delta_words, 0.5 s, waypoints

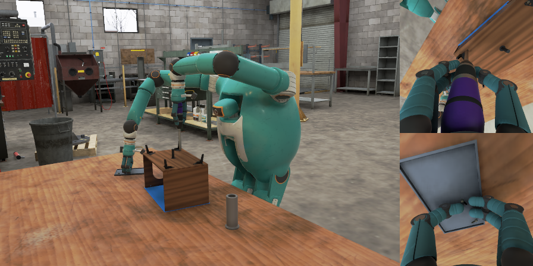R -381 556 1751, -11 99 -9, -7 -10 -99, 7, tips 0 -13 130, 12 12 131, -12 12 130. L -100 267 1553, -3 100 3, -32 2 -95, 21, tips 0 19 144, 12 -19 146, -12 -17 146. Base. Camera 1319, -1 20 98, 100 3 0

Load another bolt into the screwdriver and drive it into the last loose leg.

R down 3 away 1 tipaway 0 open 3t500497503i500500500m500499500 L down 7 close 15t500471485i500526488m500520491 B500500500
